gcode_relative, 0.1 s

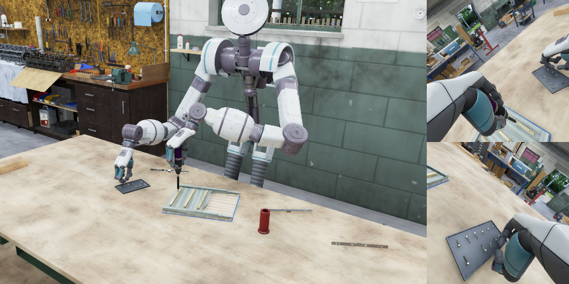R 711 -283 777, 0 0 -100, 98 21 0, 0, tips 25 44 133, 27 73 135, 9 54 93. L 668 20 937, -3 2 -100, -98 21 3, 23, tips 22 -30 153, 33 -74 154, 8 -74 154. Base. Camera 1916 1053 1608, -78 -53 -33, -56 82 3

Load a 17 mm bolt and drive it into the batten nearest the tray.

T2 G91 G1 X0.0 Y0.0 Z0.0 A0.0 B0.0 C0.0 S8.4
